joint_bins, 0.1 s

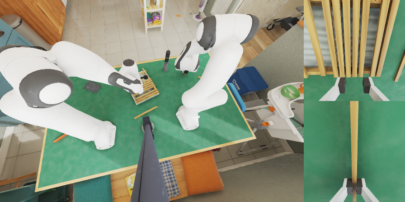R joints -7 20 -6 151 12 10 -4, 463 -471 31, 0 0 -100, -34 -94 0, 6. L joints 40 5 10 150 4 25 -27, 344 24 123, -3 -4 -100, -96 -29 4, 30. Camera -105 -12 887, 35 -7 -93, -21 -98 0

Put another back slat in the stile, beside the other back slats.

129 120 126 129 125 135 127 0 124 125 129 121 146 139 114 97
